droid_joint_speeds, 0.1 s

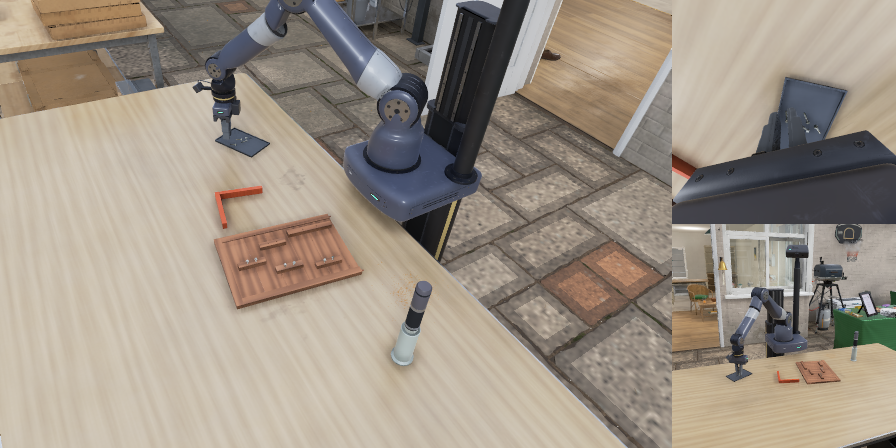R joints 52 58 74 -1 48 -17, 380 -417 805, 0 0 -100, -57 -82 0, 13. Torso joints 500. Base. Camera 844 817 1641, -44 -59 -68, -84 54 8

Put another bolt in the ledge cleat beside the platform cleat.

[0.00, 0.00, 0.00, 0.00, 0.00, 0.00, 0.88, 0.000, 0.000, 0.000, 0.00]
